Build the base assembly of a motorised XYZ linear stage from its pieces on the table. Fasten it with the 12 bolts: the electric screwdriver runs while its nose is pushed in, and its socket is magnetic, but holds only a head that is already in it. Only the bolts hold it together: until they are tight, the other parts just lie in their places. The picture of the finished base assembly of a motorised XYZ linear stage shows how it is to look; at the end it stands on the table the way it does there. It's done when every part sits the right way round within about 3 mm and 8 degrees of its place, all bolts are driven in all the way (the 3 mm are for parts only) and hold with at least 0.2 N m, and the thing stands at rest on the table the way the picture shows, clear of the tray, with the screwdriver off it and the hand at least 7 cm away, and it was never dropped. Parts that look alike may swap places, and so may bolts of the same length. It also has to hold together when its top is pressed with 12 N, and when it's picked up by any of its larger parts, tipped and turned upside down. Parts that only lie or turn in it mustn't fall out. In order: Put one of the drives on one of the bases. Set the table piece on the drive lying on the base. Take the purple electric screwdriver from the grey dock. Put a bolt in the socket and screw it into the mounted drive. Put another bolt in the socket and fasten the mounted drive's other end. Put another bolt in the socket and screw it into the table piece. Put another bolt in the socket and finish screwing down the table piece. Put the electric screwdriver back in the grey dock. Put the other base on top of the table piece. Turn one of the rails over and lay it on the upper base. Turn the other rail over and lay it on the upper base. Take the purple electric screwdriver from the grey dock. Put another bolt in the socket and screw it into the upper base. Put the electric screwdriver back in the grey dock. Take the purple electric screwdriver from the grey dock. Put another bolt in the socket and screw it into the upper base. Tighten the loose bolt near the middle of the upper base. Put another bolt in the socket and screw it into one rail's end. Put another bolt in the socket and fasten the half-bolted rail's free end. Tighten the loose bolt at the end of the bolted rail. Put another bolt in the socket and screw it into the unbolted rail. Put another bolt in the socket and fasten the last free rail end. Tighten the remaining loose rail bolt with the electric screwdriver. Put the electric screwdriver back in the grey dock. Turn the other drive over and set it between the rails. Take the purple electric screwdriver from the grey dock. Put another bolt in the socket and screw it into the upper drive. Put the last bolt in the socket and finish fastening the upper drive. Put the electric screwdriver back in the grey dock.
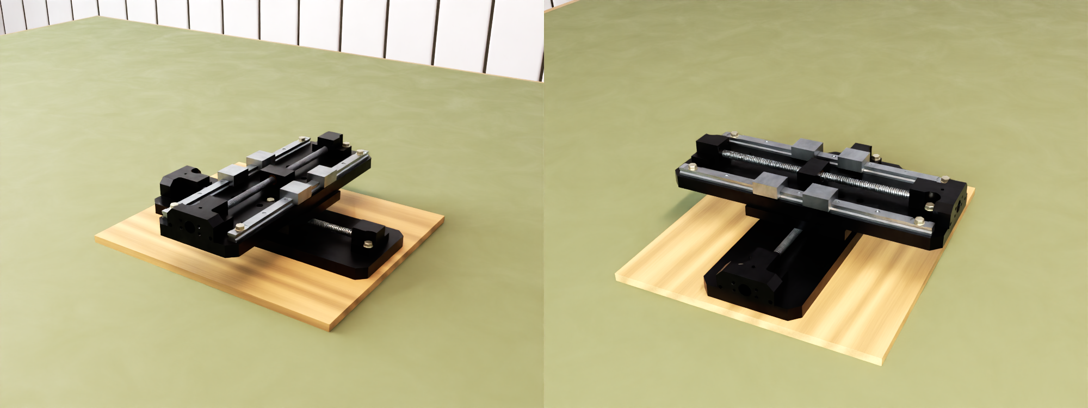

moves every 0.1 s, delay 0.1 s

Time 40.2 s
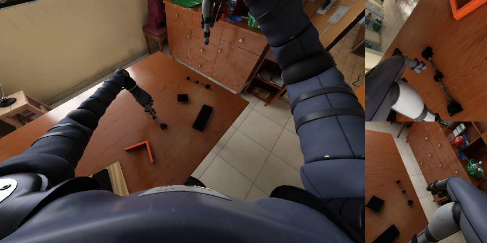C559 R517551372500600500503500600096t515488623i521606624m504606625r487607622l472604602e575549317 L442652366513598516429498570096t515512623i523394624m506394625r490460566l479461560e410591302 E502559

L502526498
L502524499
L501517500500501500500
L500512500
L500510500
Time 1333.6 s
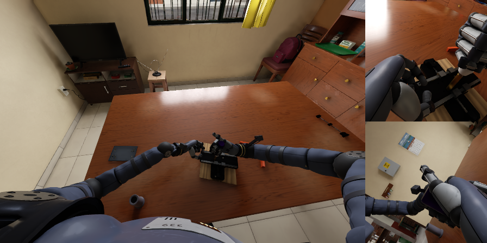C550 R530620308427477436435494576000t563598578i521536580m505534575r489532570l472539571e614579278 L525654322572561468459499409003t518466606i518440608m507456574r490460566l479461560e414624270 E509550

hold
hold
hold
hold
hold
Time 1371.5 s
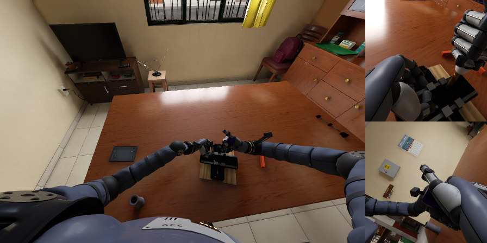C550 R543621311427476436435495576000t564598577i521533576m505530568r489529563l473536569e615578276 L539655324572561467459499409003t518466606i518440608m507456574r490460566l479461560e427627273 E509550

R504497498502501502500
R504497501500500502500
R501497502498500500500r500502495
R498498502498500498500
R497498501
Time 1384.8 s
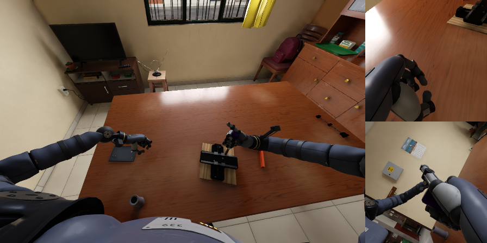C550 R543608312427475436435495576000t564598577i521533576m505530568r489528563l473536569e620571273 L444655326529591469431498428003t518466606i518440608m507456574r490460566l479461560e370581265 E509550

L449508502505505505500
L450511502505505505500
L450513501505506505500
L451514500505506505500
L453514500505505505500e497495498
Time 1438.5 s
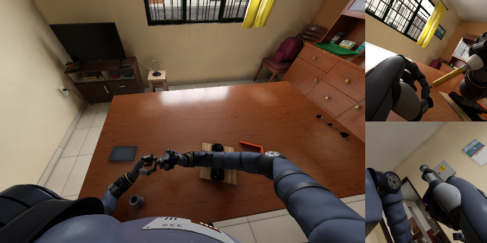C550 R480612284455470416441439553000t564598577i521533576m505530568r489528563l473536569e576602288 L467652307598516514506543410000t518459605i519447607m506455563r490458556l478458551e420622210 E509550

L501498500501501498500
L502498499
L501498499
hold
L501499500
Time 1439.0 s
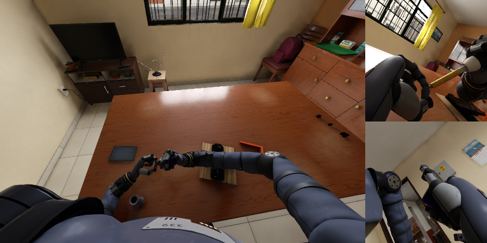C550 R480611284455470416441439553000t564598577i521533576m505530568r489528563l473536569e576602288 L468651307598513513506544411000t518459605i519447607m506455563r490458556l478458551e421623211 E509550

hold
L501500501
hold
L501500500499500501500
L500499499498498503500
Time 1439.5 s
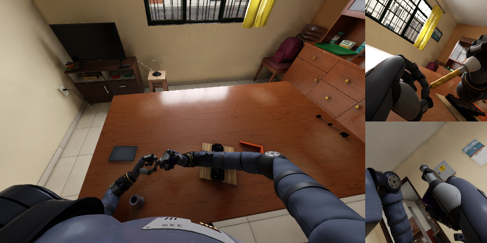C550 R480612284455470416442439553000t564598577i521533576m505530568r489528563l473536569e576602288 L468651308598513512506544411000t517459605i519447607m506455563r490458556l478458551e421623211 E509550

L499499499497497504500
L500499499497496505500
L500499499497496505500
L500499499497496505500e494493492
L500499499497498505500
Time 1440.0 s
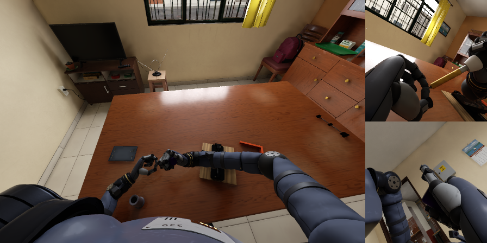C550 R480612284455470416441439553000t564598577i521533576m505530568r489528563l473536569e576602288 L468651308596521517508540409000t517459605i519447607m506455563r490458556l478458551e420621207 E509550

L500500499497501503500e496498498
L500500500498503502500
L500499501498504502500
L501499501497506502500
L501499501495508502500
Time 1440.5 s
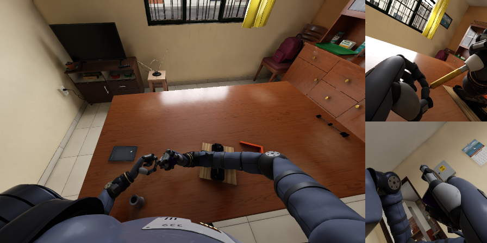C550 R480611284455470416441439553000t564598577i521533576m505530568r489528563l473536569e576602288 L468651307595527513502536407000t517459605i519447607m506455563r490458556l478458551e416619207 E509550

L500499500495509503500
L500499500495509503500
L501500500495509503500
L501500500495509504500
L500499500495510504500
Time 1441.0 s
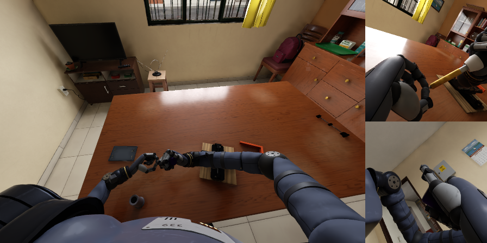C550 R480611284455470416441439553000t564598577i521533576m505530568r489528563l473536569e576602288 L468651307594532494485526405000t517459605i519447607m506455563r490458556l478458551e404617214 E509550

L500499500495510503500
L501499501495509503500t501496498
L501499501495509503500
L500499500495509503500
L500499500495509503500
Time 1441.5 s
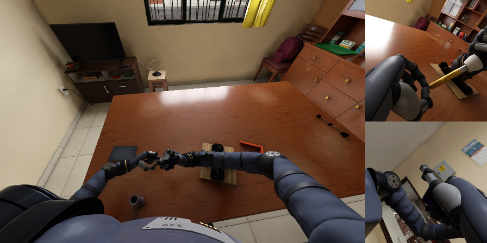C550 R480611284455470416441439553000t564598577i521533576m505530568r489528563l473536569e576602288 L468651306590536474467516407000t517459605i519447607m506455563r490458556l478458551e394614225 E509550

L500499501495509504500
R500500500 L501499501495509504500
L501500501495509503500
L500500500495509503500
L500499500495509503500
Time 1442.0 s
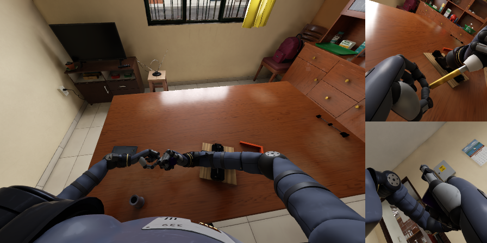C550 R480612284455470416441439553000t564598577i521533576m505530568r489528563l473536569e576602288 L468651306582538456451505413000t517459605i519447607m506455563r490458556l478458551e388612236 E509550

L501499501495509503500
L501500501495509503500
L500500501495509504500
L500500501495509504500
L501499500495509503500
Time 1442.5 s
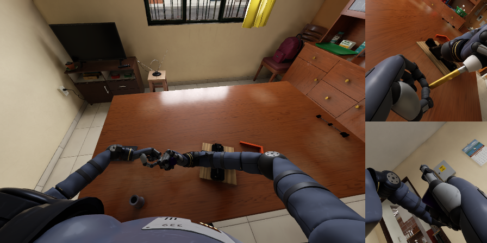C550 R480612284455470416441439553000t564598577i521533576m505530568r489528562l473536569e576602288 L468651306571537440437493422000t518459606i519447607m506455563r490458556l478458551e386610246 E509550

L501499500495509503500
L501500501495510503500
L501500501495510503500
L501500500495509503500
L501500500495509503500
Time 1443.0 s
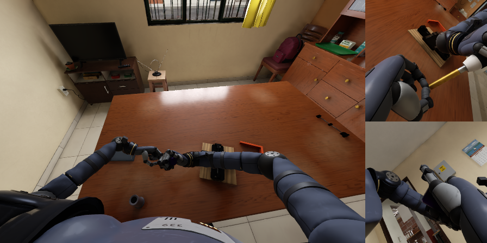C550 R480612284455470416442439553000t564598577i521533576m505530568r489528562l473536569e576602288 L468650305557534425425483436000t518459606i519447607m506455563r490458556l478458551e388611257 E509550

L501500500495509503500
L501500500495509504500
Rr500502495 L501499500495509504500
L501499500495509503500
L501500501495509503500
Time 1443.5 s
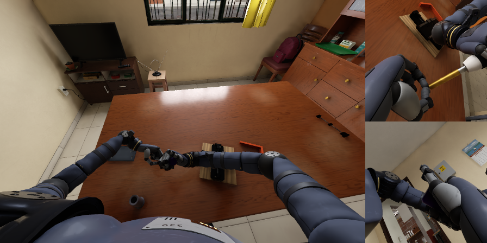C550 R480611284455470416442439553000t564598577i521533576m505530568r489528562l473536569e576602288 L467650305541529414417473451000t518459606i519447607m506455563r490458556l478458551e391611266 E509550

L501500501496508503500
L501500500498505502500
hold
L499501500
L499502501
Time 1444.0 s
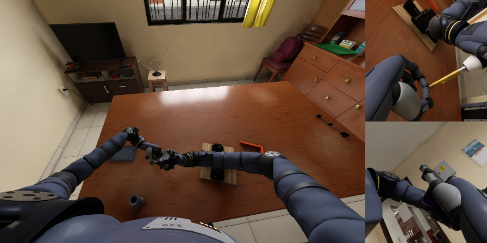C550 R480612284455470416441439553000t564598578i521533576m505530568r489528562l473536569e576602288 L467650305532526409414468460000t518459606i519447607m506455563r490458556l478458551e395612272 E509550

L498504501
L497505502
L497506502
L497505502
L497505501
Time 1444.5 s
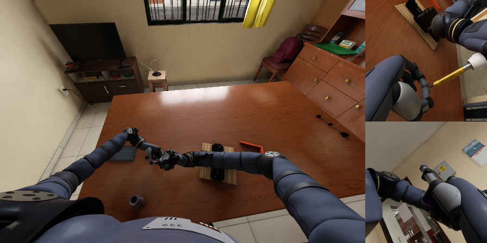C550 R480612284455470416442439553000t564598578i521533576m505530568r489528562l473536569e576602288 L466653306532526409414468460000t518459605i519448606m506455563r490458556l478458551e396612273 E509550

L498504501t501495498i501504499
Lr500499500
hold
Lt500494497i500505498
hold
hold
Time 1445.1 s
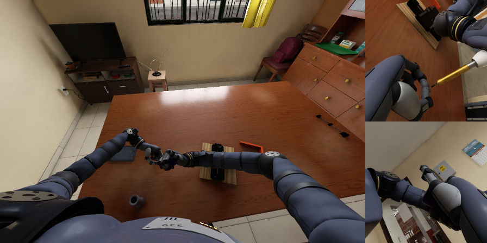C550 R480612284455470416441439553000t564598578i521533576m505530568r489528562l473536569e576602288 L465654306532526409414468460000t518458606i520449607m506455563r490457556l478458551e396612273 E509550

Lt501493496i501505497
hold
hold
hold
hold
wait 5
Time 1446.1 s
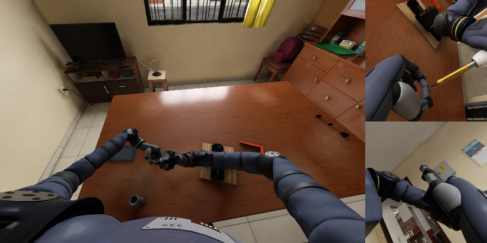C550 R480612284455470416441439553000t564598578i521533576m505530568r489528562l473536569e576602288 L465654306532526409414468460000t518458606i519449607m506455563r490457556l478458551e396612273 E509550

hold
hold
hold
hold
hold
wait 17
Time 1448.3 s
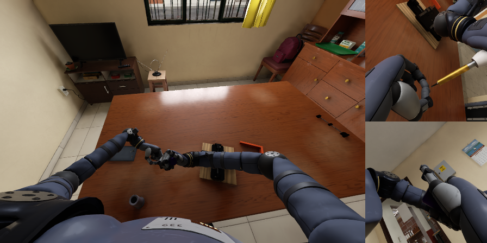C550 R480612284455470416441439553000t564598578i521533576m505530568r489528562l473536569e576602288 L465654306532526409414468460000t518458606i519449607m506455563r490457556l478458551e396612273 E509550

hold
hold
hold
hold
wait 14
R505493499500500499500 L501496503501498500500
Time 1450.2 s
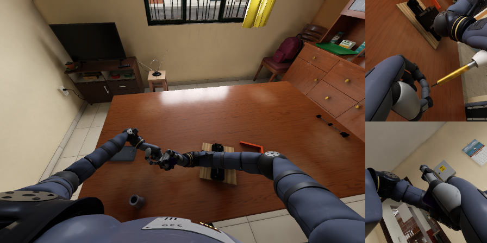C550 R480612284455470416441439553000t564598578i521533576m505530568r489528562l473536569e576602288 L465654306532526409414468460000t518458606i519449607m506455563r490457556l478458551e396612273 E509550

R516480497499501498500 L503488509504494499500
R528476503497503494500 L512480512508490499500t501494497m500500501l500500501
R536486515494504489500 L526477510510487499500t500498498i500501499m500500502r500502503l501502502
R539497524491505485500 L537479508511485499500t500504499i499495500m500501507r500502507l501502504
R539502527490506484500 L541485507512483499500t500506500i499493500m500503508r500502508l501502507
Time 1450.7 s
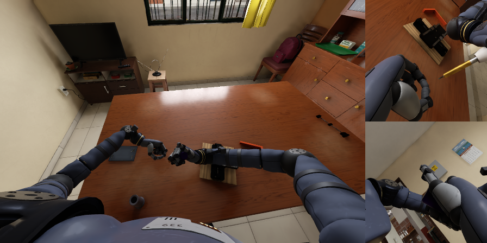C550 R492605288448470420437450560000t564598578i521533576m505530568r489528562l473536569e591595287 L473646312546536419421475444000t518458606i519448607m506456564r490458558l479459552e393611270 E509550

R538502527490506485500 L543493506513482500500t500507501i499492501m500501508
R537502527489506485500 L545499506514482501500t500505501r500501503
R536503526489505485500 L546505506513482501500m500499503r500500502l500500502
R534506523490505487500 L545510507513482502500r500500501
R525510517493504491500e512485495 L541514506512484503500
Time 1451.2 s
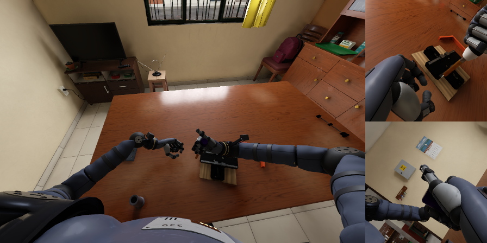C550 R511606303431473433435483574000t564598578i521533576m505530568r489528562l473536569e609581281 L497646317567553448444490418002t517466607i518440608m506457574r490460566l479461559e397616263 E509550

R512513508497502495500 L534517504510486503500
R502510502 L524518502507490502500
R498506499 L511516501504495501500
L503511500
hold
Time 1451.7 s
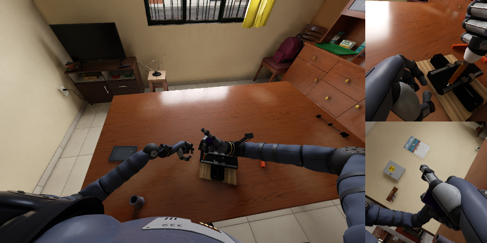C550 R516611306428474436436490576000t564598578i521533576m505530568r489528562l473536569e612579280 L510653319572561468459500409003t517466607i518440608m506457574r490459566l479461559e407624258 E509550

R500499500 L500502499
hold
hold
hold
hold
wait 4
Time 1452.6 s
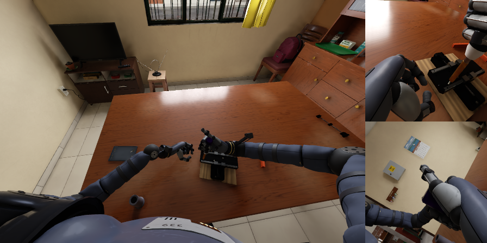C550 R516611306428474436436490576000t564598578i521533576m505530568r489528562l473536569e612579280 L510655319572561468459500409003t517466607i518440608m506457574r490459566l479461559e407624257 E509550

hold
hold
hold
hold
hold
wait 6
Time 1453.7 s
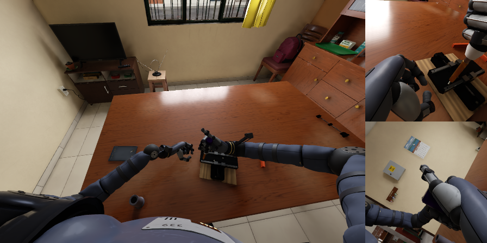C550 R516611306428474436436490576000t564598578i521533576m505530568r489528562l473536569e612579280 L510655319572561468459500409003t517466607i518440608m506457574r490459566l479461559e407624257 E509550

hold
hold
hold
hold
hold
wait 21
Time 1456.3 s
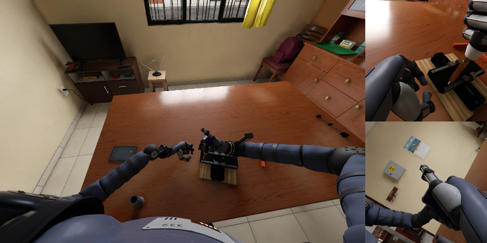C550 R516611306428474436436490576000t564598578i521533576m505530568r489528562l473536569e612579280 L510655319572561468459500409003t517466607i518440608m506457574r490459566l479461559e407624257 E509550

hold
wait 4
R500502499
R499505498
R499505498
hold
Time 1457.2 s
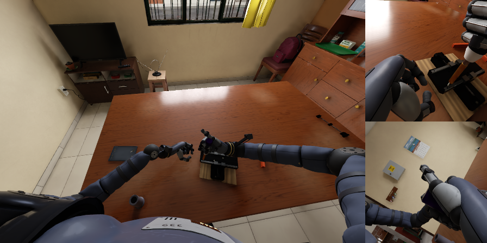C550 R516613306428474436436490576000t564598578i521533576m505530568r489528562l473536569e611579280 L510655319572561468459500409003t517466607i518440608m506457574r490459566l479461559e407624257 E509550

hold
hold
hold
hold
hold
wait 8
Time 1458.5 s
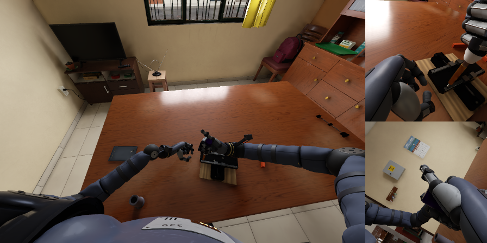C550 R516613306428474436436490576000t564598578i521533576m505530568r489528562l473536569e611580280 L510655319572561468459500409003t517466607i518440608m506457574r490459566l479461559e407624257 E509550

hold
hold
hold
hold
hold
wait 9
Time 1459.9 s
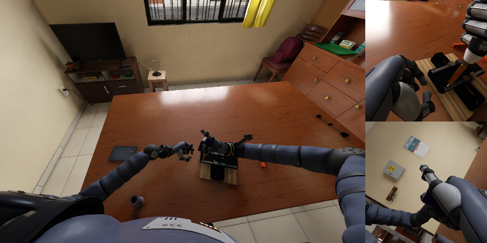C550 R516613306428474436436490576000t564598578i521533576m505530568r489528562l473536569e611580280 L510655319572561468459500409003t517466607i518440608m506457574r490459566l479461559e407624257 E509550

hold
hold
hold
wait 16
R499501499
R499502499
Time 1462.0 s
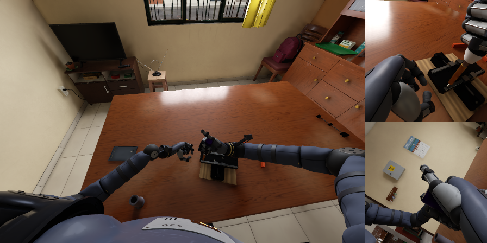C550 R516613306428474436436490576000t564598578i521533576m505530568r489528562l473536569e611580280 L510655319572561468459500409003t517466607i518440608m506457574r490459566l479461559e407624257 E509550

R499503499
R500502500
R500501500500500499500
R500501500
hold
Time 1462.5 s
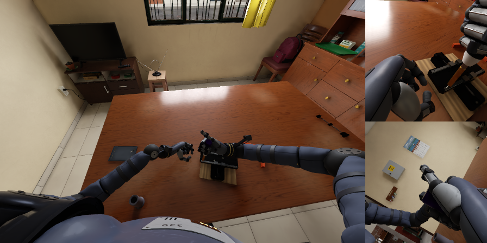C550 R516614306428474436436490576000t564598578i521533576m505530568r489528562l473536569e611580280 L510655319572561468459500409003t517466607i518440608m506457574r490459566l479461559e407624257 E509550

R501500499500500500500
hold
R501500500
hold
R499499500
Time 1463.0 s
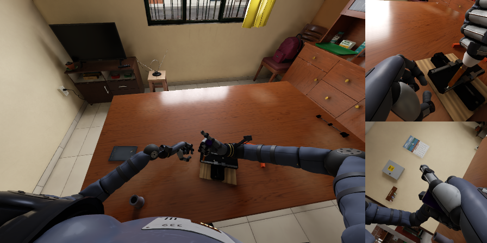C550 R516615306428474436436491576000t564598578i521533576m505530568r489528562l473536569e611581280 L510655319572561468459500409003t517466607i518440608m506457574r490459566l479461559e407624257 E509550

R498499500
R498500499
hold
R499500499
R499500500
R500500500
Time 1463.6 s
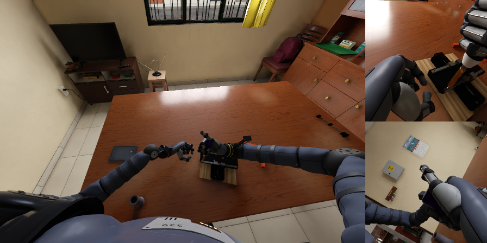C550 R515615306428474436436491576000t564598578i521533576m505530568r489528562l473536569e610581280 L510655319572561468459500409003t517466607i518440608m506457574r490459566l479461559e407624257 E509550

R501500500
R501501500
R500501500
hold
hold
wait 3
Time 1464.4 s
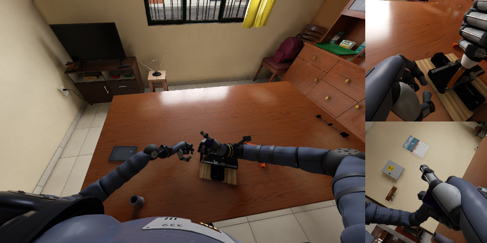C550 R515616306428474436436491576000t564598578i521533576m505530568r489528562l473536569e610581280 L510655319572561468459500409003t517466607i518440608m506457574r490459566l479461559e407624257 E509550

hold
hold
R500500499
R500501499
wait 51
R500500501
R501500501
hold
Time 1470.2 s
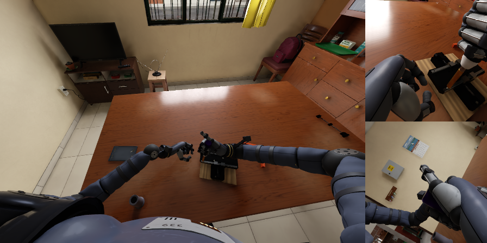C550 R516616306428474436436491576000t564598578i521533576m505530568r489528562l473536569e610582280 L510655319572561468459500409003t517466607i518440608m506457574r490459566l479461559e407624257 E509550

R500501500
R500502500
R500502499
hold
R500502499
R500502500
hold
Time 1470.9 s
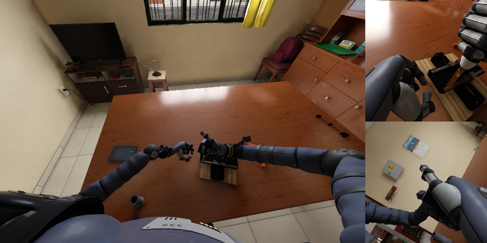C550 R516617306428474436436490576000t564598578i521533576m505530568r489528562l473536569e610582280 L510655319572561468459500409003t517466607i518440608m506457574r490459566l479461559e407624257 E509550

hold
hold
hold
hold
hold
hold
hold
hold
hold
hold
hold
hold
hold
hold
hold
hold
hold
hold
hold
Rm500502493
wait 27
R500501501
hold
hold
R501501501
R501501502
hold
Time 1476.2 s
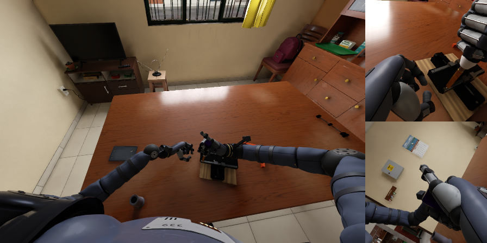C550 R516617306428474436436491576000t564597578i521533576m505530567r489528562l473536569e610582280 L510655319572561468459500409003t517466607i518440608m506457574r490459566l479461559e407624257 E509550

R500501501
R500501501
hold
hold
hold
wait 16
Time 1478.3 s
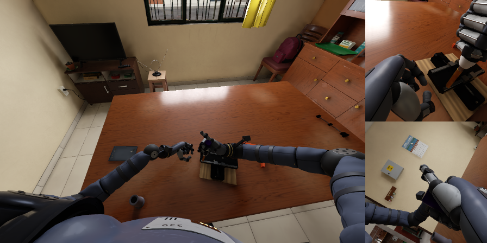C550 R516617307427474436436491576000t564598578i521533576m505530567r489528562l473536569e610582281 L510655319572561468459500409003t517466607i518440608m506457574r490459566l479461559e407624257 E509550

hold
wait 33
R500501500
R500502498
R500503497
R499504497
